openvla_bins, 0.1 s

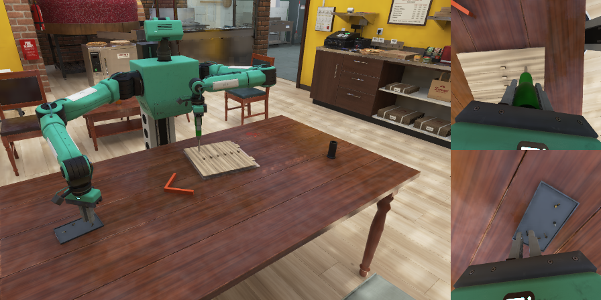R -489 246 1068, -1 89 45, -97 -11 19, 12. L -139 -122 1530, -1 89 45, -18 -45 88, 37. Base. Camera 747, 1 -89 -45

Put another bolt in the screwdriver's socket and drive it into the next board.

127 132 131 127 137 132 32 128 129 129 128 128 128 0 128 128 128
